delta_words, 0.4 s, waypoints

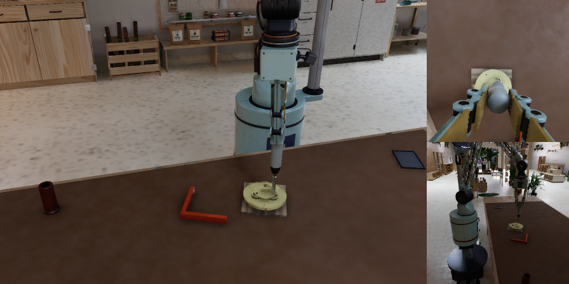R 170 491 916, 5 100 -2, -24 0 -97, 36. Base. Camera 736, 0 49 87, 100 0 0

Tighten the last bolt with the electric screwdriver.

R down 2 close 12 B500501500
